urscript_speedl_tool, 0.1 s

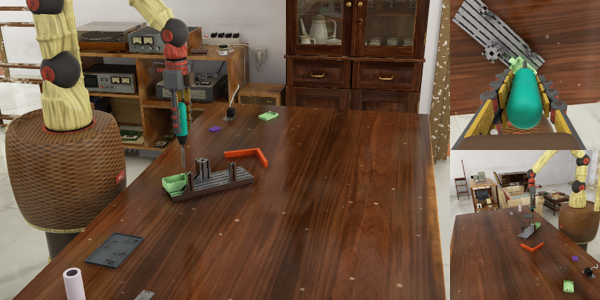R -159 568 1545, -1 100 0, -35 0 -94, 36. Base. Camera 809, -2 39 92, 100 4 0

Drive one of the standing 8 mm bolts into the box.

speedl(in_tool([-0.035, -0.020, 0.039, 0.07, 0.04, 1.22]), a=5)
rq_move(255)
set_base([0.000, 0.000, 0.00])
